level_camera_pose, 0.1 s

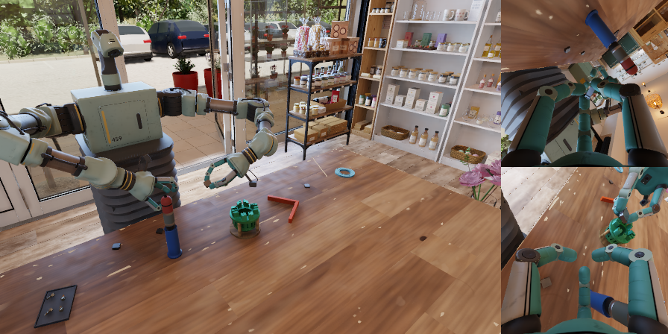R -271 543 859, 66 59 47, 59 -2 -81, 25, tips 0 -21 132, 18 10 133, -18 10 133. L -140 528 900, -80 47 -38, 33 -18 -92, 15, tips 0 20 146, 6 -4 141, -17 -9 147. Base. Camera 1460, 0 46 89, 100 1 0
R432636465566559547559498419025t500500500i500500500m500500500 L465632475420547462533482408015t500500500i500500500m500500500 B500500500

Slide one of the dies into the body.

R430641465556573540543516411029t500499500i502501500m498501500 L468632475426557464548507412001t500492496i500501500m508512495
